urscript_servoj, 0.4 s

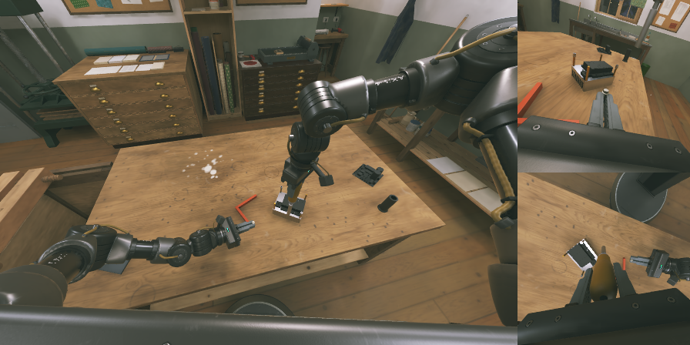R joints 110 14 -111 113 -68 12 139, 463 -103 345, 0 0 -100, -75 67 0, 35. L joints 39 35 -106 92 29 5 -132, 447 44 108, 47 -86 -22, -87 -48 4, 4. Torso joints 866. Base. Camera 129 2 799, 66 2 -75, 3 -100 0
servoj([1.9187, 0.2510, -1.9372, 1.9665, -1.1861, 0.2101, 2.4269]) # right
rq_move(175) # right
servoj([0.6784, 0.6191, -1.8523, 1.6120, 0.5047, 0.0849, -2.3024]) # left
rq_move(246) # left
set_torso([0.866])
set_base([0.000, 0.000, 0.0000])

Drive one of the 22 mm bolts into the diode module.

servoj([1.8621, 0.0004, -1.9163, 1.7829, -1.1727, 0.2064, 2.5081]) # right
rq_move(255) # right
servoj([0.6588, 0.5520, -1.8326, 1.5449, 0.5451, 0.1320, -2.3325]) # left
rq_move(254) # left
set_torso([0.864])
set_base([0.000, 0.000, -0.0001])
